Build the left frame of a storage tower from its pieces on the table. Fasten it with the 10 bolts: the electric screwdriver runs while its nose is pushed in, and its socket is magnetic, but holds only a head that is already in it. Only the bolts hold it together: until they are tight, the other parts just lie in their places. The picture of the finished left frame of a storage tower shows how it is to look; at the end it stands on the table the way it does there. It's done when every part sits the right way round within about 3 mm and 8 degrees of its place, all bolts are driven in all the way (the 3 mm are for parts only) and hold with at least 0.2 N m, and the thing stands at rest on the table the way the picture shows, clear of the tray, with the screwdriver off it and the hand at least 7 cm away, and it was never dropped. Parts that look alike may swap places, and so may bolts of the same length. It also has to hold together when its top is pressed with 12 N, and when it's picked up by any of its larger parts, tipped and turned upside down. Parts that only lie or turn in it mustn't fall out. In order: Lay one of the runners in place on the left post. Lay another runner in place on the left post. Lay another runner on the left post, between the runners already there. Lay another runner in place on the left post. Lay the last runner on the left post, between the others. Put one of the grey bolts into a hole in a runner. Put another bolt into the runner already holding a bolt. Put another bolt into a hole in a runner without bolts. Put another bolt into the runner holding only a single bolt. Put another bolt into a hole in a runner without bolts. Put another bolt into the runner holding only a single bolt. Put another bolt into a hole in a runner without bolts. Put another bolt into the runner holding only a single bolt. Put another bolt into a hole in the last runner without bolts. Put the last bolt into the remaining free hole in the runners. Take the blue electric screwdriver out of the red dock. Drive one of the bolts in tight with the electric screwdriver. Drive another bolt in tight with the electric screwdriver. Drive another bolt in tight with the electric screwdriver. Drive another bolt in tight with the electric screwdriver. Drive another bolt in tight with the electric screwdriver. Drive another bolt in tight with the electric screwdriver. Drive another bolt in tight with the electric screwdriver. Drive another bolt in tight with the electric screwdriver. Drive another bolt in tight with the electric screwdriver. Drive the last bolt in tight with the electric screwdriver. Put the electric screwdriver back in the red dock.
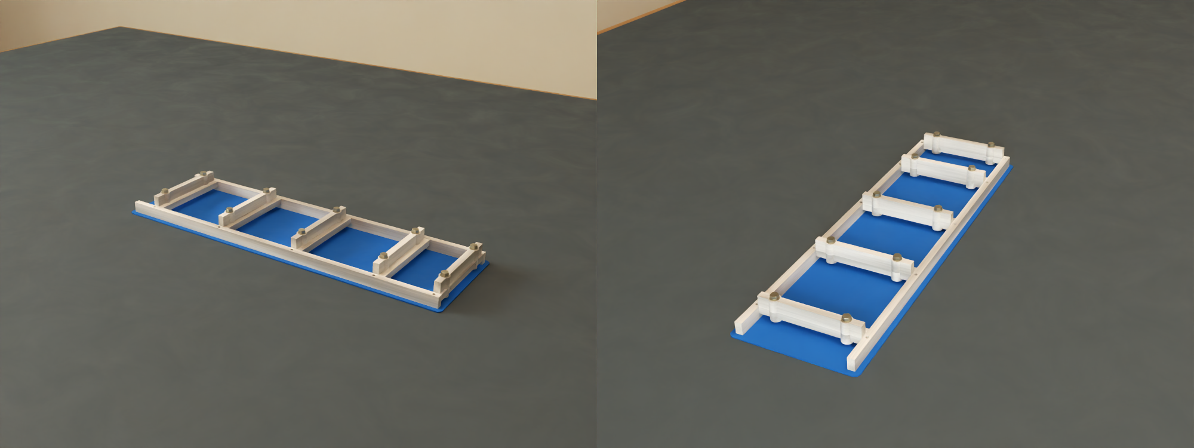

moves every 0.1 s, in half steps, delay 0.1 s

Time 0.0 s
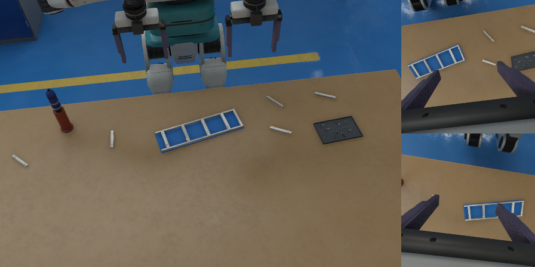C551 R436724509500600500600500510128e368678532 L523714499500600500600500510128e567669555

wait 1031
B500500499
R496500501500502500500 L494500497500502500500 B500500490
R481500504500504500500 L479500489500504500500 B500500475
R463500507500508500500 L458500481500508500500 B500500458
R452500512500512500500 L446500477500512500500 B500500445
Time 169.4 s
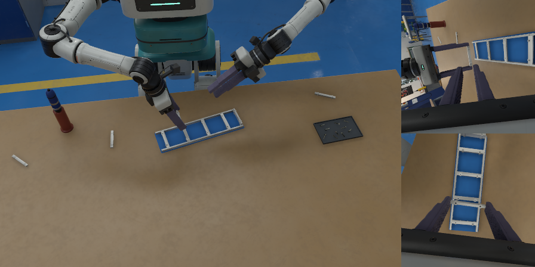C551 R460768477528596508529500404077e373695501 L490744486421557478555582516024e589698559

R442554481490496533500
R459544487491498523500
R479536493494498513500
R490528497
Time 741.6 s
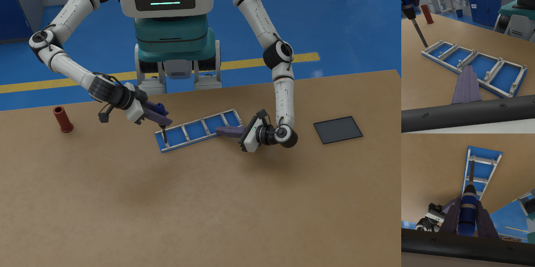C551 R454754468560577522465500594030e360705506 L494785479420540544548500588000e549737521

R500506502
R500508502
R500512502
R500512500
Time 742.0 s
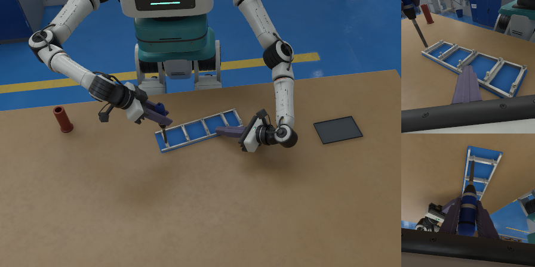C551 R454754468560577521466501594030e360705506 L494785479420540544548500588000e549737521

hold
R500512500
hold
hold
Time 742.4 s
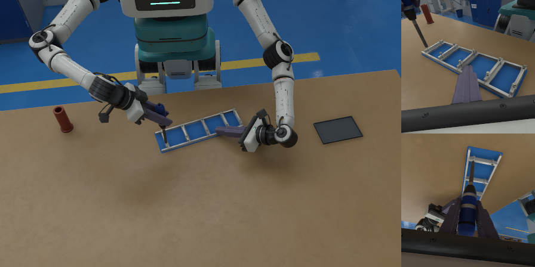C551 R454755468560577522466500594030e360705506 L494785479420540544548501588000e549737521

R502512500
hold
hold
hold
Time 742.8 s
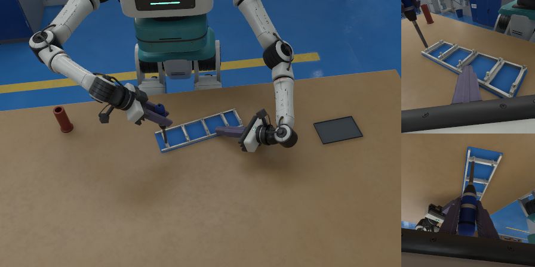C551 R454755468560577522466500594030e360705506 L494785479420540544548501588000e549737521

hold
R502510500
R502512500
hold
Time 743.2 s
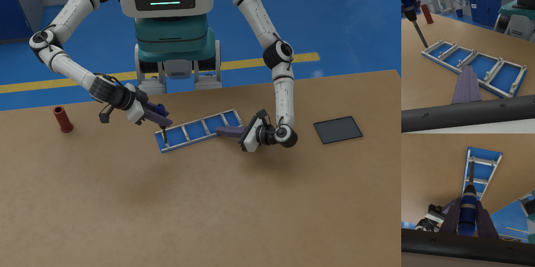C551 R454755468560577522466500594030e360705506 L494785479420540544548501588000e549737521

hold
R500510500
hold
R500512500
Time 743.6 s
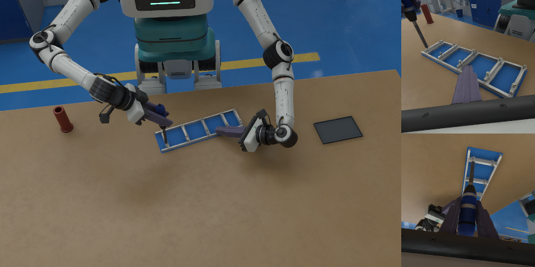C551 R454755468560577522465500594030e360706506 L494785479420540544548501588000e549737521

hold
hold
hold
R500512500
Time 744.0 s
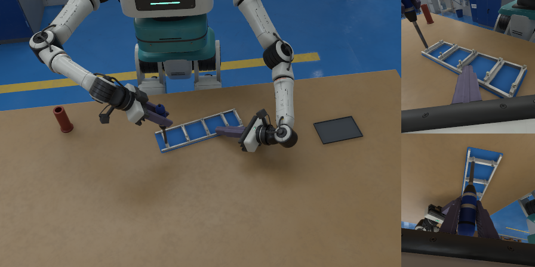C551 R454756468560577522466500594030e360706506 L494785479420540544548501588000e549737521

hold
hold
hold
hold
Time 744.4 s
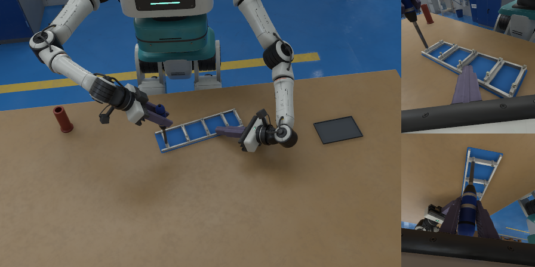C551 R454756468560577522466500594030e360706506 L494785479420540544548501588000e549737521

hold
hold
hold
R500512500
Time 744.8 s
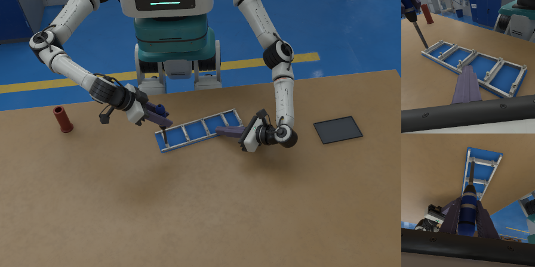C551 R454756468560577522466500594030e360706506 L494785479420540544548501588000e549737521

hold
hold
R500512500
hold
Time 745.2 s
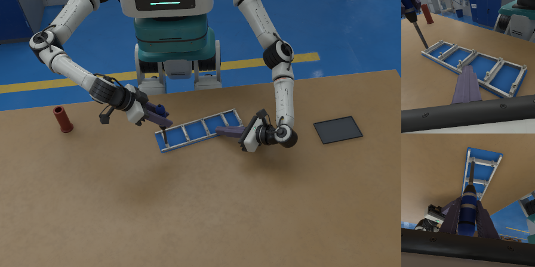C551 R454756468560577522466500594030e360706506 L494785479420540544548501588000e549737521

hold
hold
hold
hold
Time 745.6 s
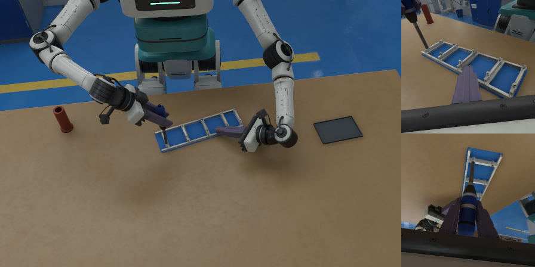C551 R454756468560577522466500594030e360706506 L494785479420540544548501588000e549737521

R500512502
hold
R500512500
hold
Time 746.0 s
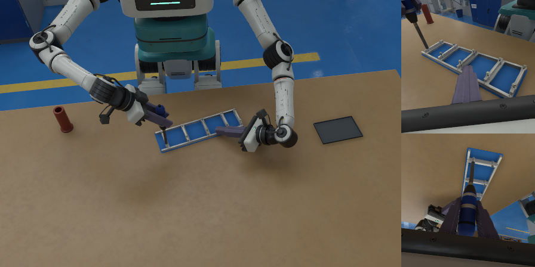C551 R454756468560577521466501594030e360706506 L494785479420540544548501588000e549737521

R500512500
hold
R502512500
hold
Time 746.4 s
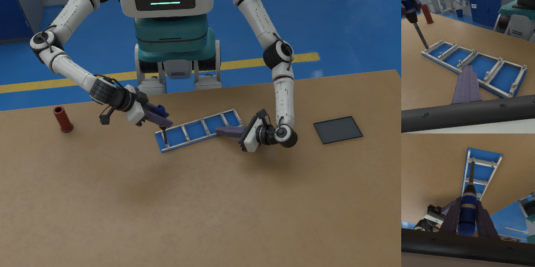C551 R454756468560577522465500594030e360706506 L494785479420540544548501588000e549737521

hold
hold
hold
hold
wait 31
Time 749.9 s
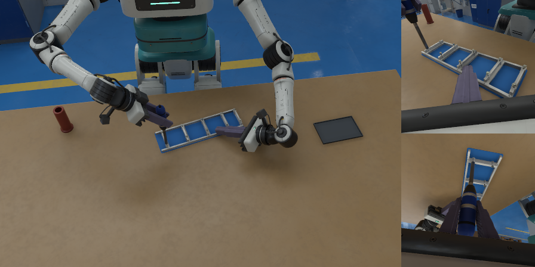C551 R454757468560577522466500594030e360706506 L494785479420540544548500588000e549737521

hold
hold
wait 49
R500506500
R500498502
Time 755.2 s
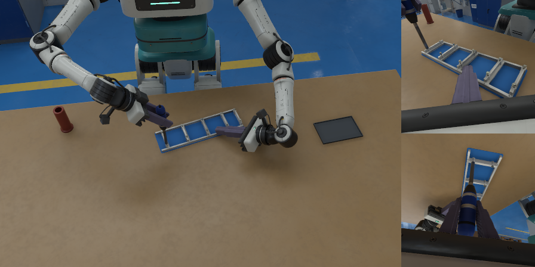C551 R454757468560577521466500594030e360706506 L494785479420540544548500588000e549737521

R498488502
R498480502
R500474502
R508482503
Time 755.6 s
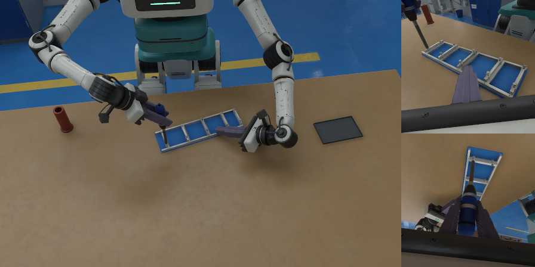C551 R454753469560577522466500594030e360704506 L494785479420540544548500588000e549737521

R521492507
R537496511
R554498519
R562498522
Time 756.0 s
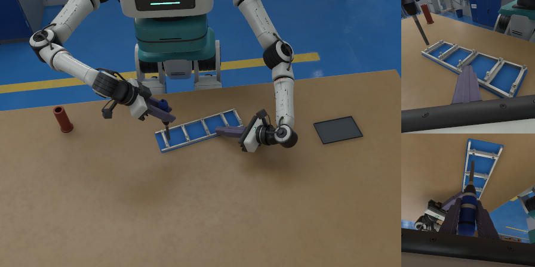C551 R458752470560577522465500594030e362704505 L494785479420540544548500588000e549737521

R558498519
R547502514
R527506507
R512508501
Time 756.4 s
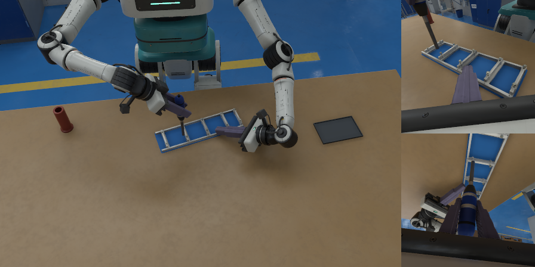C551 R470752474559577522465500594030e369703502 L494785479420540544548500588000e549737521

hold
R500502498
R500502500
R500504500
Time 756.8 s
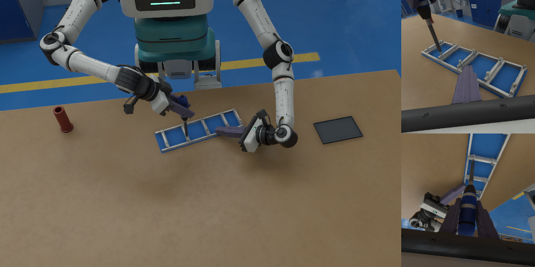C551 R472753474559577522465500594030e370704502 L494785479420540544548500588000e549737521

hold
hold
R500500498
R500502498
R502502500
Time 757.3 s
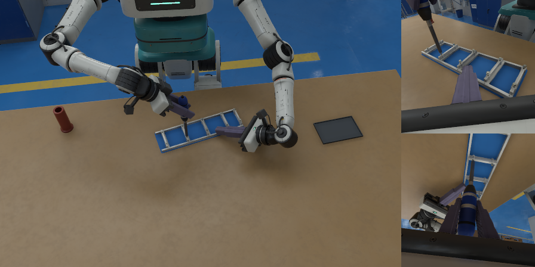C551 R472753474560577522465500594030e370704502 L494785479420540544548500588000e549737521

hold
hold
hold
R498500500
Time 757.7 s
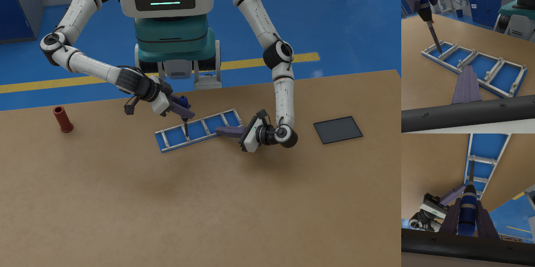C551 R472754475560577522465500594030e370704502 L494785479420540544548500588000e549737521

R498502498
R500504500
R502504502
hold
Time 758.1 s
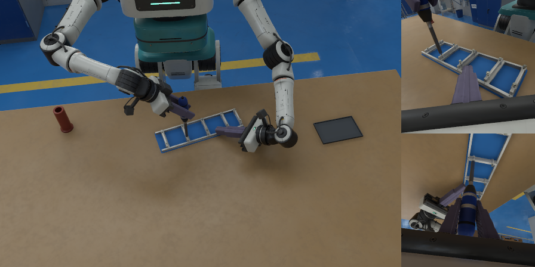C551 R472754475560577522465500594030e370705502 L494785479420540544548500588000e549737521

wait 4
R500502500502500500500
hold
hold
hold
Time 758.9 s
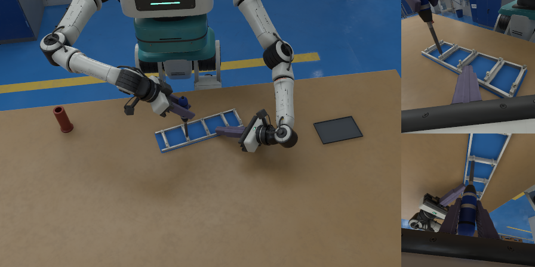C551 R472754475560577522466500594030e370705502 L494785479420540544548500588000e549737521

hold
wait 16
R500504500
R500506500
R500510500
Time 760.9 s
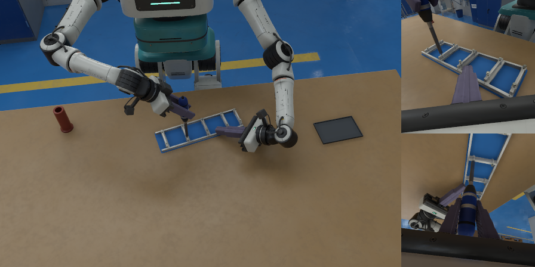C551 R472754475560577522465500594030e370705502 L494785479420540544548500588000e549737521

R500510502
R500510500
hold
R500510500
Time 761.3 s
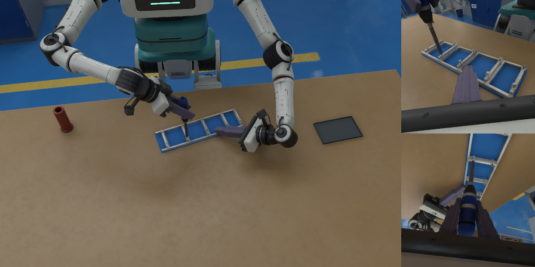C551 R472755475560577522466500594030e370705502 L494785479420540544548501588000e549737521

hold
R502510500
hold
hold
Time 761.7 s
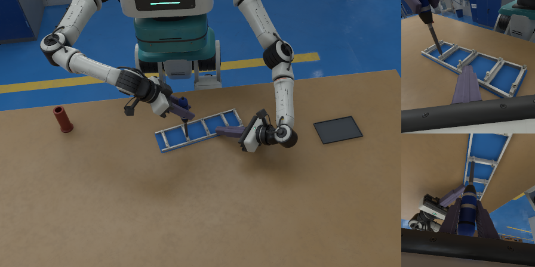C551 R472755475560577522466500594030e370705502 L494785479420540544548501588000e549737521

hold
hold
R500510498
hold
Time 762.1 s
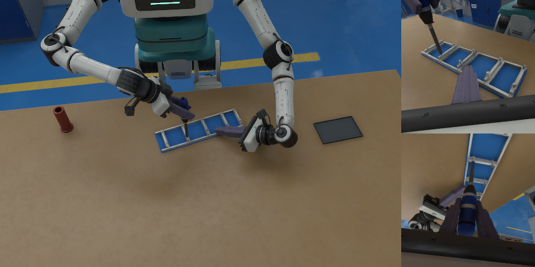C551 R472755475559577522465500594030e370705502 L494785479420540544548500588000e549737521

R502510500
R502510500
hold
hold
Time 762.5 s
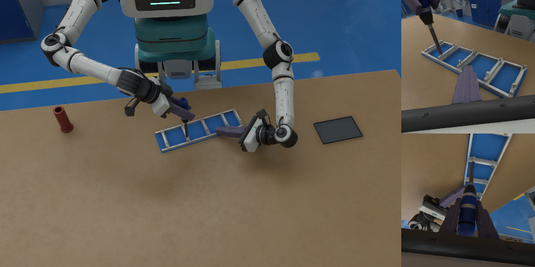C551 R472755475559578522466500594030e370705502 L494785479420540544548500588000e549737521

hold
R500510500
hold
hold
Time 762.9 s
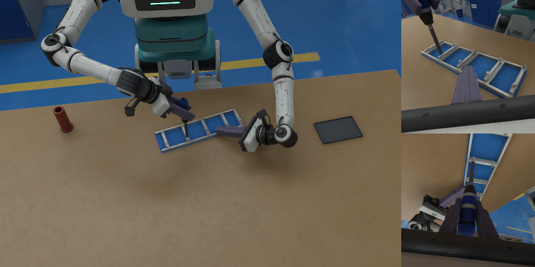C551 R472756475559577522465500594030e370705502 L494785479420540544548500588000e549737521

hold
hold
R502510500
hold
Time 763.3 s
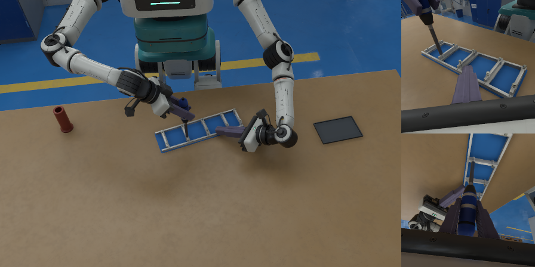C551 R472756475559577522465500594030e370705502 L494785479420540544548500588000e549737521

R500510500
hold
R500510500
hold
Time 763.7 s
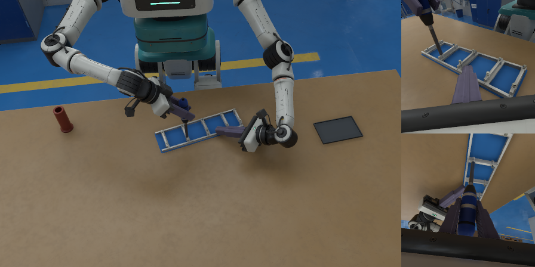C551 R472756475560577522465500594030e370706502 L494785479420540544548500588000e549737521

R500510500
hold
R500510500
R502510500
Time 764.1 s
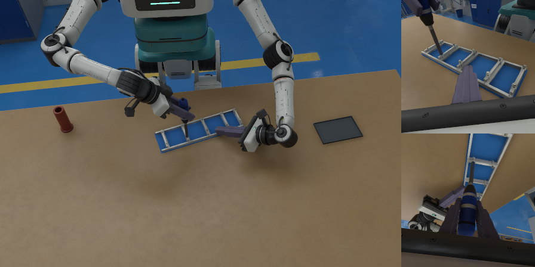C551 R472756475560577522465500594030e370706502 L494785479420540544548500588000e549737521

R502512500
hold
R502510500
hold
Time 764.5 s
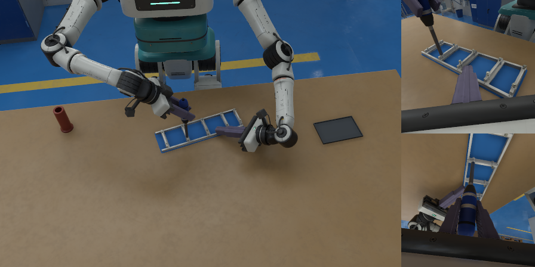C551 R472756475559578522466500594030e370706502 L494785479420540544548500588000e549737521

hold
hold
hold
R502510500
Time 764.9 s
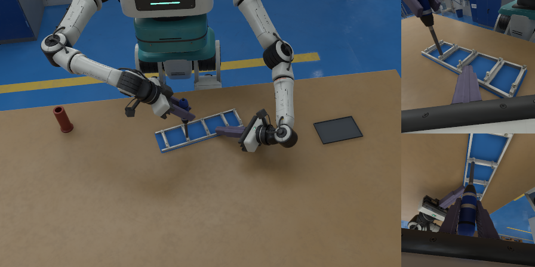C551 R472756475559578522466500594030e370706502 L494785479420540544548500588000e549737521

hold
hold
hold
R502510498
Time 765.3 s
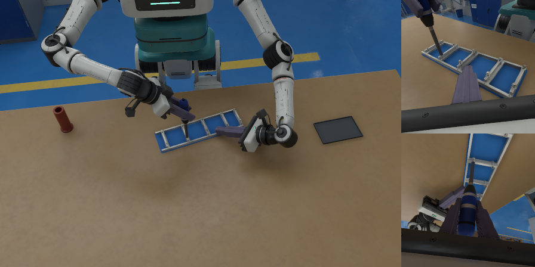C551 R472757475559578522465500594030e371706502 L494785479420540544548500588000e549737521

hold
R502512500
hold
hold
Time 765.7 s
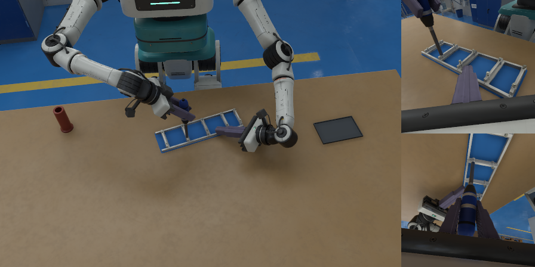C551 R472757474559578522466500594030e371706502 L494785479420540544548500588000e549737521

hold
hold
hold
hold
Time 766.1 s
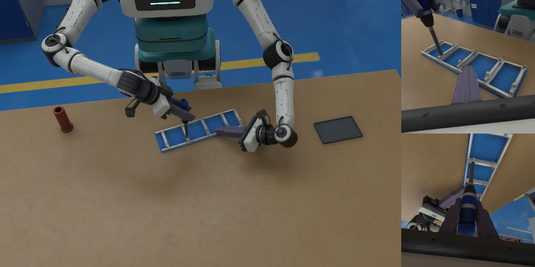C551 R472757475559578522466500594030e371706502 L494785479420540544548500588000e549737521

hold
hold
hold
hold
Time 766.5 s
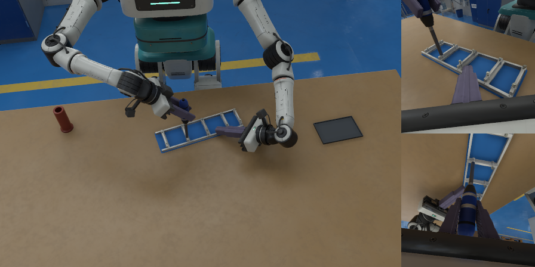C551 R472757475559578522466500594030e371706502 L494785479420540544548500588000e549737521

hold
hold
hold
hold
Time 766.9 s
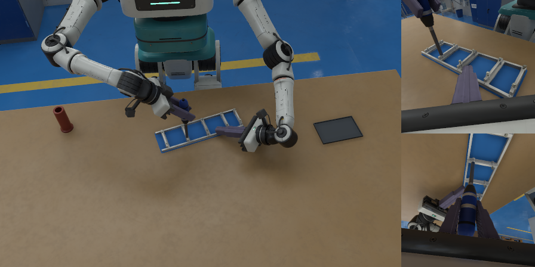C551 R472757475559578522466500594030e371706502 L494785479420540544548500588000e549737521

hold
hold
hold
hold
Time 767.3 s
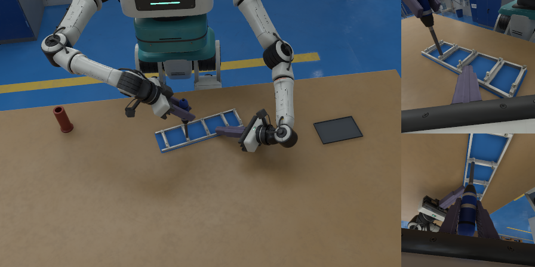C551 R472757475559578522466500594030e371706502 L494785479420540544548500588000e549737521

hold
hold
hold
hold
